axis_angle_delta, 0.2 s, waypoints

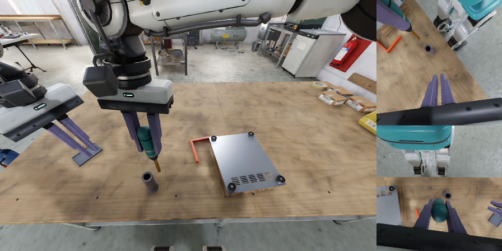R 339 98 287, -12 1 -99, 12 99 0, 33. L 351 277 256, -3 -16 -99, -89 45 -5, 9. Base. Head 0 45. Camera 151 0 552, 71 0 -71, 0 -100 0

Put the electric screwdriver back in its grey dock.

right position: -1.6 3.4 0.1; rotation: -0.01 0.09 -1.00 5.9; gripper: 0.0
left position: -0.7 4.8 0.5; rotation: 0.94 -0.21 -0.26 4.7; gripper: 0.9
base: 0.0 0.0 0.0
